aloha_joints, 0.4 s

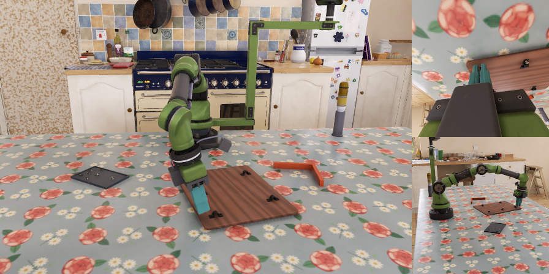R joints 9 64 3 45 -15 92 39, 574 -26 44, -6 26 -96, -98 -22 0, 6. Camera 1259 -83 433, -95 9 -31, 9 100 1
[0.158, 1.110, 0.048, 0.792, -0.260, 1.598, 0.681, 0.06]

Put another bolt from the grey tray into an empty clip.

[0.156, 1.108, 0.045, 0.804, -0.259, 1.584, 0.687, 0.00]
